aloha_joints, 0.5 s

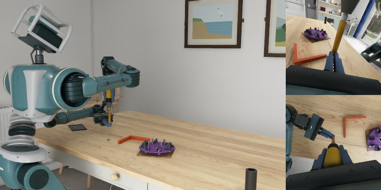R joints 95 9 -80 82 -87 101 50, 462 18 244, 1 1 -100, 41 -91 0, 36. L joints 36 13 -23 66 101 -96 95, 466 27 96, -34 -92 -22, -94 35 0, 4. Torso joints 345. Base. Camera -783 -1405 543, 72 68 -14, 68 -73 0
[0.633, 0.221, -0.405, 1.150, 1.769, -1.677, 1.656, 0.04, 1.660, 0.163, -1.393, 1.436, -1.520, 1.765, 0.866, 0.33, 0.345, 0.000, 0.000, 0.000]

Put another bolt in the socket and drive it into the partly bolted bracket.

[0.630, 0.222, -0.405, 1.158, 1.770, -1.675, 1.661, 0.16, 1.655, 0.164, -1.395, 1.440, -1.523, 1.760, 0.867, 0.00, 0.345, 0.000, 0.000, 0.000]
